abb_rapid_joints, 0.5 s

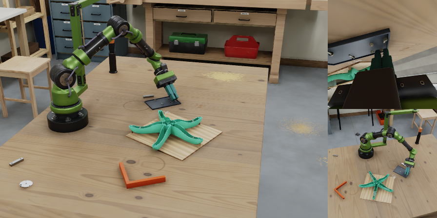R joints -46 53 16 85 -89 82 -59, 390 320 26, 57 -43 -70, 69 71 13, 6. Camera 788 -1380 809, -23 87 -44, 97 25 -1
MoveAbsJ [-46.2,52.8,16.5,85.5,-89.3,82.2,-58.8], vmax, fine, tool0;
g_MoveTo 6.1;

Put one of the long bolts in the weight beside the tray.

MoveAbsJ [-37.5,45.4,24.4,89.2,-78.0,76.6,-63.2], vmax, fine, tool0;
g_MoveTo 0.0;
